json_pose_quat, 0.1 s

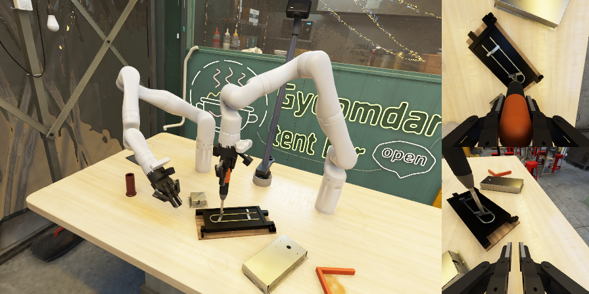R 492 -216 863, 13 79 -60, 99 -17 0, 12. L 411 -51 985, 1 0 -100, 100 -8 1, 35. Camera 1173 251 1484, -83 -36 -42, -43 90 8
{"right": {"position": [0.492, -0.216, 0.863], "rotation": [0.289, -0.685, -0.575, -0.341], "gripper": 0.012}, "left": {"position": [0.411, -0.051, 0.985], "rotation": [0.003, 0.735, 0.679, 0.001], "gripper": 0.035}}

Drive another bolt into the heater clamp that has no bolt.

{"left": {"position": [0.411, -0.053, 0.984], "rotation": [0.000, 0.735, 0.678, -0.002], "gripper": 0.025}}
